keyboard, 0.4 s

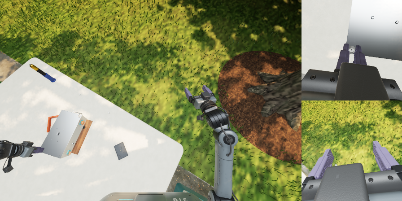R 249 575 289, -15 43 89, 99 0 17, 94. L -709 795 -27, 1 100 0, 96 -1 -27, 15. Base. Head 0 69. Camera 1758, 0 93 36, 100 0 0

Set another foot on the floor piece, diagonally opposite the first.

L> f4 z15
